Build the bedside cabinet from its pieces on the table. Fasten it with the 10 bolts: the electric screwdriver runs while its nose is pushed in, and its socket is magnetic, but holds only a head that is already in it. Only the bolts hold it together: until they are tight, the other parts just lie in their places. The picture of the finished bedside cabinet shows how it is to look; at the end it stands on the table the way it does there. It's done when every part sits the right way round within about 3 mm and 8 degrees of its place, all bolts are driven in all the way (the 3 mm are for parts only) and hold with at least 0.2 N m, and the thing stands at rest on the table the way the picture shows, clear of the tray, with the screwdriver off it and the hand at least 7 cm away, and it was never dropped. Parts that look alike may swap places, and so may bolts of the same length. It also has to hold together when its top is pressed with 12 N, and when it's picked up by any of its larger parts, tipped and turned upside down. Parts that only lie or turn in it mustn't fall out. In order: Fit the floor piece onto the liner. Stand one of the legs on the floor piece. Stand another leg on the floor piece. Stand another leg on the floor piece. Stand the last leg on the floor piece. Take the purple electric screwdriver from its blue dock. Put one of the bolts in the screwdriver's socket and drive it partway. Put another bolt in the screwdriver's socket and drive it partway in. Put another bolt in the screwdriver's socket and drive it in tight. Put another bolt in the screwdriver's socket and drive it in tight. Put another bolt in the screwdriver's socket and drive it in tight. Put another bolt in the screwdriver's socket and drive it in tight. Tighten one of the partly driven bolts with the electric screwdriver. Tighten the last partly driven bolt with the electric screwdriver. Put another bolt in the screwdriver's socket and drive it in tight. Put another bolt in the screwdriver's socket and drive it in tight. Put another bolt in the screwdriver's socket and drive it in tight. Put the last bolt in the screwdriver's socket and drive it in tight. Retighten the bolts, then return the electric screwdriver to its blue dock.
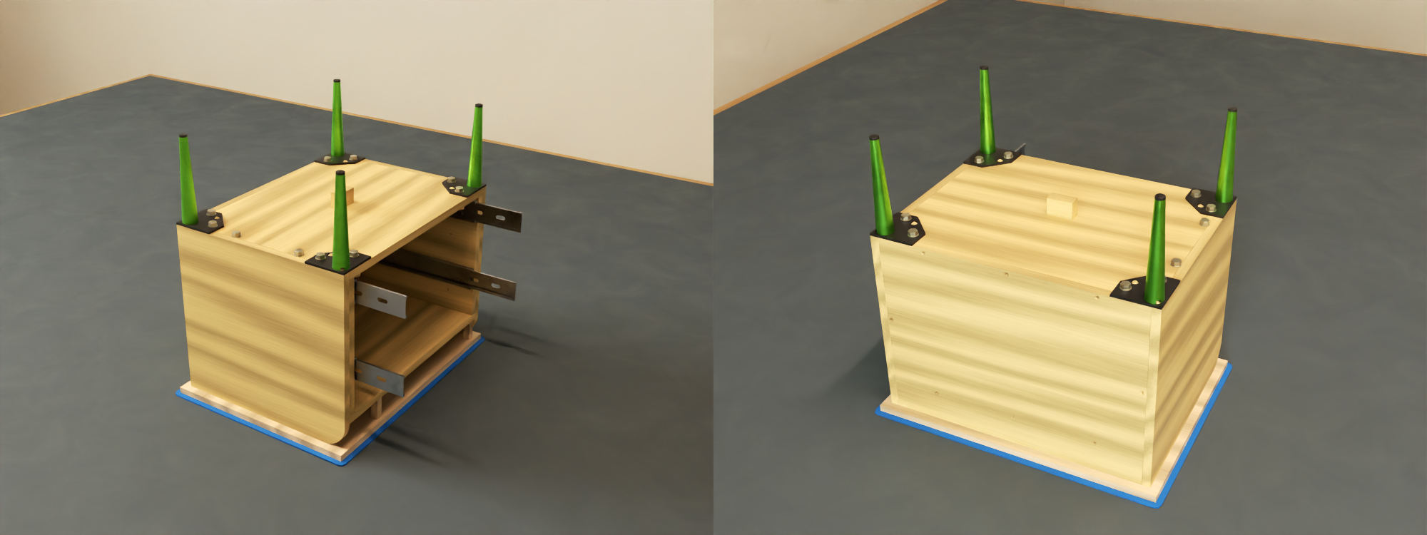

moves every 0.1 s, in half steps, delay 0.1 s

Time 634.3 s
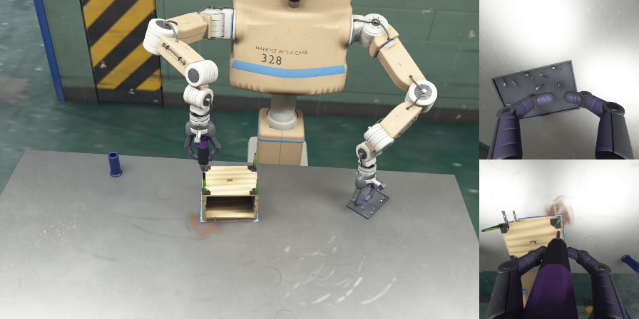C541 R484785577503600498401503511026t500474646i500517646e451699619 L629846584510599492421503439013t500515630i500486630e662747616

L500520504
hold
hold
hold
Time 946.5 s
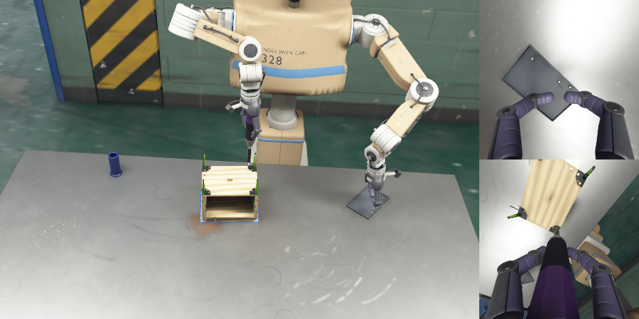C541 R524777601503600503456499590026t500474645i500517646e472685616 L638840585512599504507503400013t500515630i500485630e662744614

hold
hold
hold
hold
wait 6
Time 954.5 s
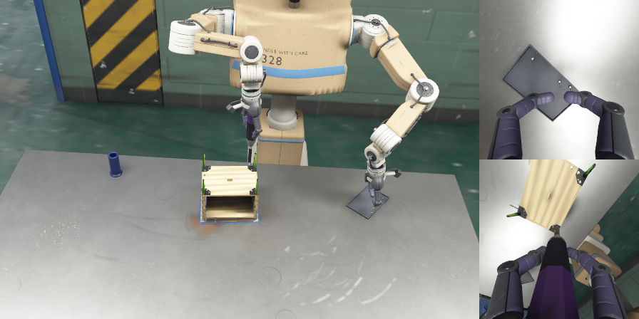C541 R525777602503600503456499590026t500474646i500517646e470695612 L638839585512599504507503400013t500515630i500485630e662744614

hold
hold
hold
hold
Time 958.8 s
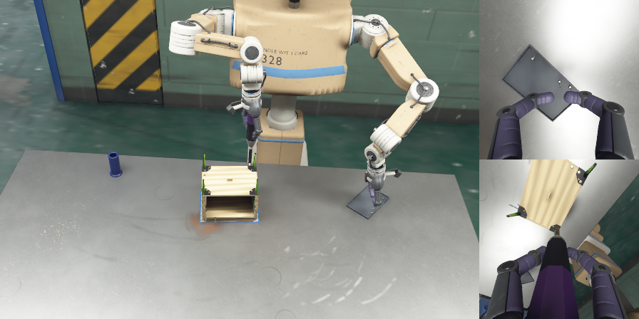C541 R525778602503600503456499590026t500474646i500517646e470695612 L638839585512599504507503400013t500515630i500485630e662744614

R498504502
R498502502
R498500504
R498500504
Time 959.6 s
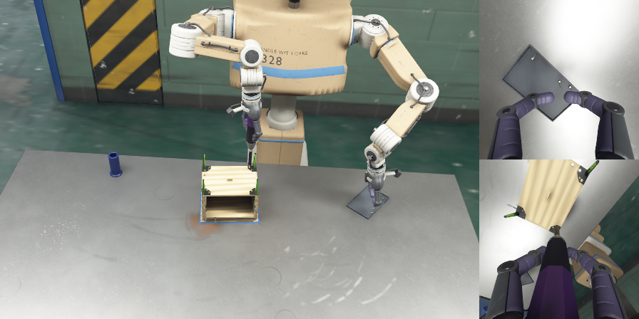C541 R526780602503600503456499590026t500474646i500517646e471697611 L638839585512599504507503400013t500515630i500485630e662744614

R498498504
hold
R496496502
R496498502
R496498502
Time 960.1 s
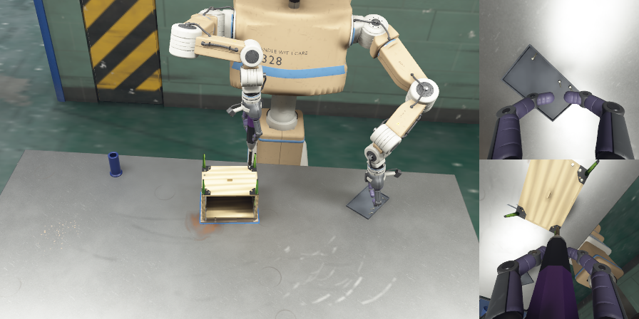C541 R525780602503600503456499590026t500474646i500517646e471697611 L638839585512599504507503400013t500515630i500485630e662744614

R498496502
R498494500
R500498500
hold
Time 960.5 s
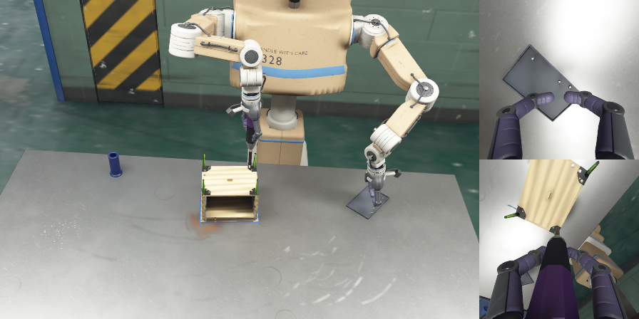C541 R525780601503600503456499590026t500474646i500517646e470697611 L638839585512599504507503400013t500515630i500485630e662744614

R502494504
hold
R500498504
R498498506
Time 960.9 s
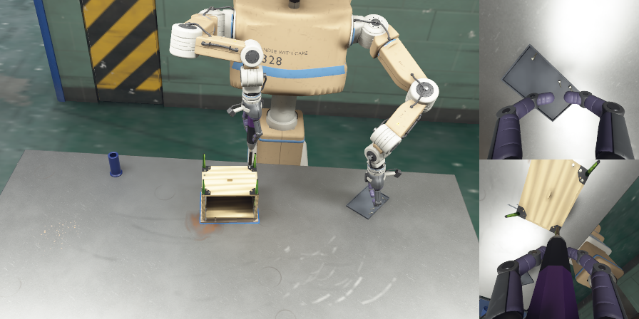C541 R526780601503600503456499590026t500474646i500517646e471697611 L638839585512599504507503400013t500515630i500485630e662744614

R498494506
R496494504
R496498504
R496498502
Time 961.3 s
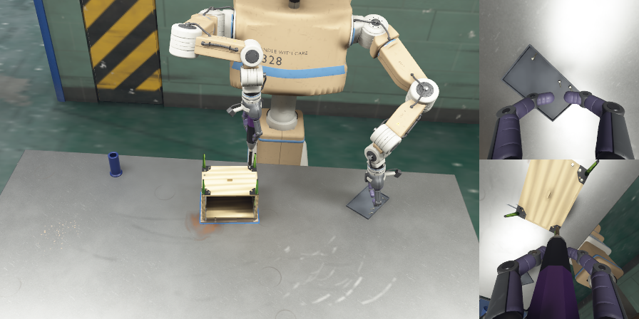C541 R526780602503600503456499590026t500474646i500517646e471697611 L638839585512599504507503400013t500515630i500485630e662744614

R498494502
hold
R498498502
R498498502
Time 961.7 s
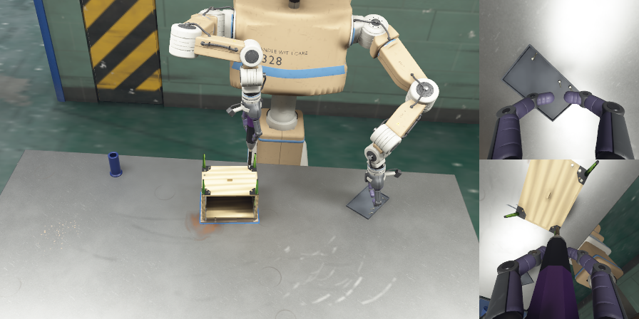C541 R525780602503600503456499590026t500474646i500517646e471697611 L638839585512599504507503400013t500515630i500485630e662744614

hold
R500494502
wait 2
R498494504
hold
Re498532490
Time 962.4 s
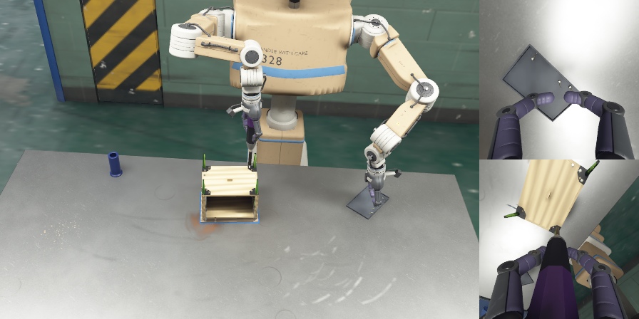C541 R525781602503600503456499590026t500474646i500517646e471697611 L638839585512599504507503400013t500515630i500485630e662744614

hold
hold
R498498502
hold
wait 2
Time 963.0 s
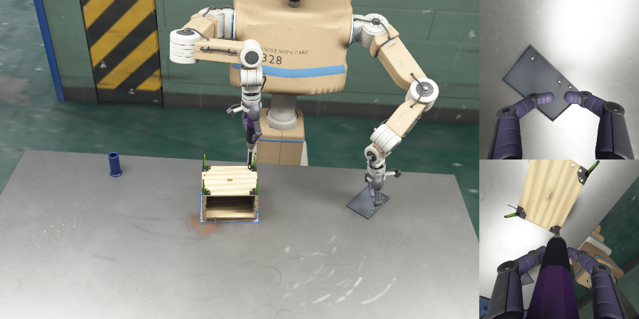C541 R525781602503600503456499590026t500474645i500517646e470701610 L638839585512599504507503400013t500515630i500485630e662744614

hold
hold
R498496504
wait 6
R498492502
R498484502e500484504
R498480502e500476508
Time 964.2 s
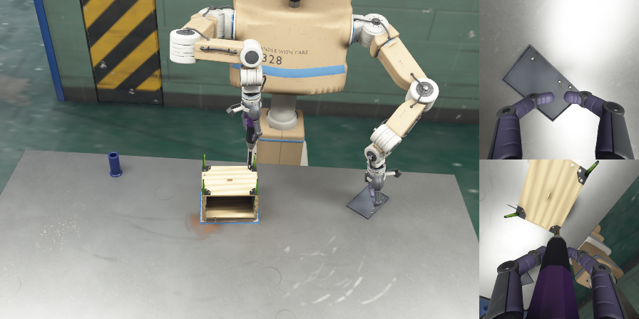C541 R525780602503600503456499590026t500474646i500517646e470701610 L638840585512599504507503400013t500515630i500485630e662744614

R498480504
R500484504e500482504
hold
hold
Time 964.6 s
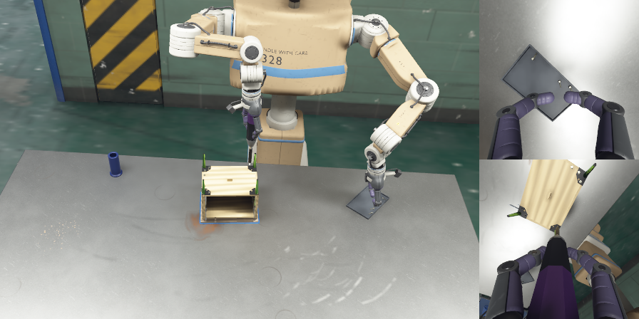C541 R525777602503600503456499590026t500474646i500517646e470697611 L638839585512599504507503400013t500515630i500485630e662744614

hold
hold
hold
hold
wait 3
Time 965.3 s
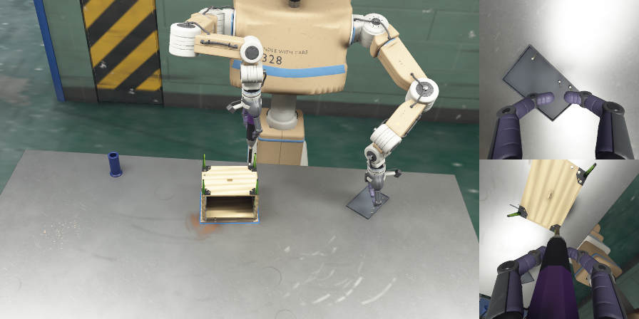C541 R525777602503600503456499590026t500474646i500517646e470697611 L638839585512599504507503400013t500515630i500485630e662743614

hold
hold
hold
hold
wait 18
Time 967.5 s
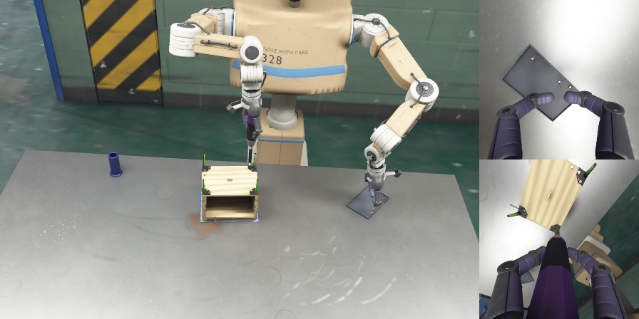C541 R525777602503600503456499590026t500474646i500517646e470697611 L638839585512599504507503400013t500515630i500485630e662743614

hold
hold
hold
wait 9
R498496502
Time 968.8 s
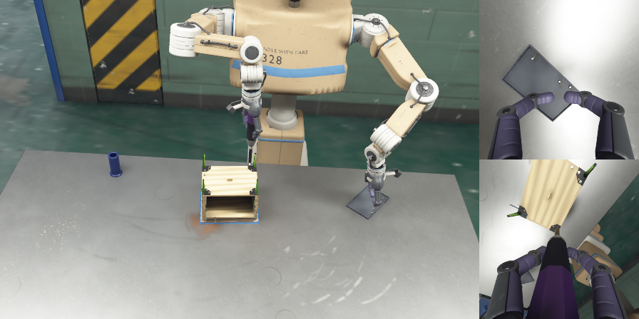C541 R525777602503600503456499590026t500474646i500517646e470697611 L638839585512599504507503400013t500515630i500485630e662743614

R498500502
R498504502
R498506504
R498504502
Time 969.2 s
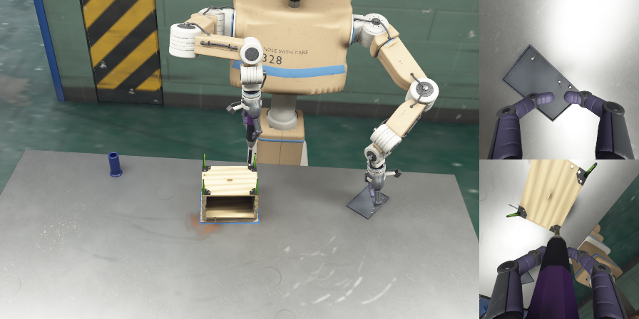C541 R525779602503600503456499590026t500474646i500517646e470697611 L638839585512599504507503400013t500515630i500485630e662743614

R498502502
R498500502
R498502504
hold
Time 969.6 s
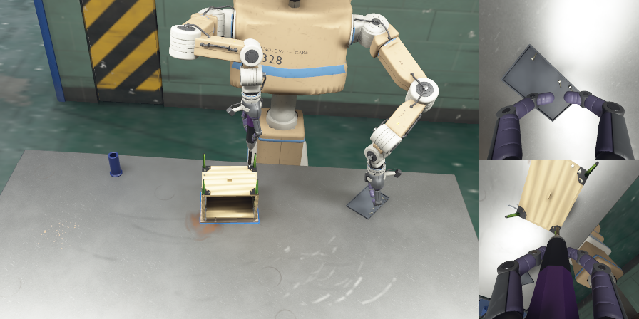C541 R525780601503600503456499590026t500474646i500517646e470698611 L638839585512599504507503400013t500515630i500485630e662743614

R500496504
hold
R498496504
R498498504
